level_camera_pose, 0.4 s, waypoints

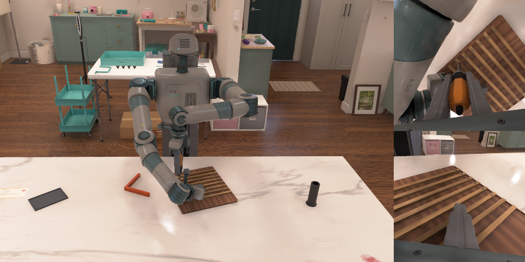R 45 985 1356, 37 46 81, 91 0 -41, 0. L -59 860 1319, 0 100 0, 24 0 97, 27. Base. Camera 1775, 1 45 89, 100 -3 0
R511746589537546581591500459000 L485715580500600500524500597027 B500500500

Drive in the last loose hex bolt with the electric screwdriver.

R511747589536547581591500459000 L486716580500600500524500597017
